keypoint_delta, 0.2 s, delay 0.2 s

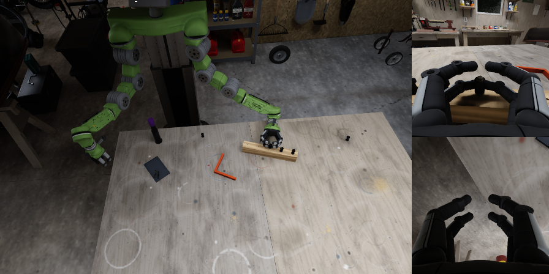R -641 1149 692, -1 100 0, 89 1 -46, 28, tips 18 -22 147, 18 22 147, -18 22 147, -18 -22 147. L 285 1185 775, -22 0 -97, -97 0 22, 10, tips 18 14 130, 18 -12 130, -18 -13 130, -18 11 130. Base. Camera 1286, -5 81 58, 100 7 0

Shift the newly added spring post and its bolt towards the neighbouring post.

R500500500500500500500500500t500500500i500500500m500500500r500500500 L499511500496500501505500499t500500500i500500500m500501499r500499499 B500500500
